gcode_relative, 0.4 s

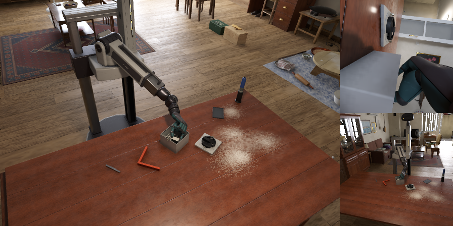R 701 167 841, 55 -66 -52, 81 56 15, 23, tips 15 18 122, 15 77 123, 7 36 86, -8 31 78, -18 32 70. Base. Camera 1565 -387 1919, -65 37 -66, 47 88 3

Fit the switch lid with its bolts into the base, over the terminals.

G91 G1 X1.8 Y-4.6 Z-5.0 A0.0 B0.0 C0.0 S23.2
